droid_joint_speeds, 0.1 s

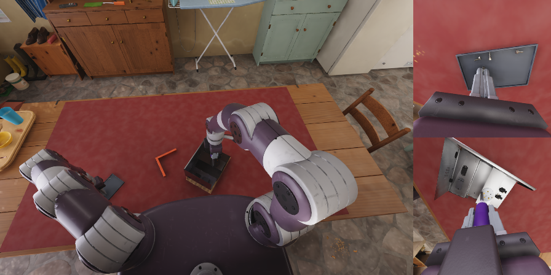R joints -16 7 85 56 0 34 -74, 397 -94 973, -1 0 -100, 100 0 -1, 31. L joints 48 87 8 67 -3 22 166, 335 502 776, -6 -4 -100, 53 -85 0, 2. Torso joints 863. Base. Camera 10 -7 1725, 53 -7 -84, -13 -99 0

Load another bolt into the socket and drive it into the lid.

[-0.02, 0.00, 0.01, 0.01, 0.00, -0.02, 0.02, 0.78, 0.00, 0.00, 0.00, -0.01, 0.00, 0.01, 0.00, 1.00, 0.000, 0.000, 0.000, 0.00]
